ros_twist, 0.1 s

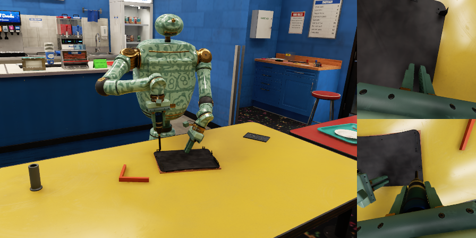R 482 -188 194, 2 6 -100, -1 -100 -6, 36. L 472 -24 30, -7 -42 -90, -99 17 0, 12. Base. Camera 1794 -624 661, -88 36 -30, 37 93 3

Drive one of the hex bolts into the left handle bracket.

right_twist: {linear: {x: -0.003, y: -0.001, z: -0.014}, angular: {x: -0.14, y: -0.03, z: 0.47}}
right_gripper: {position: 0.000}
left_twist: {linear: {x: 0.000, y: 0.000, z: 0.000}, angular: {x: 0.00, y: 0.00, z: 0.00}}
left_gripper: {position: 0.012}
cmd_vel: {linear: {x: 0.000, y: 0.000}, angular: {z: 0.00}}
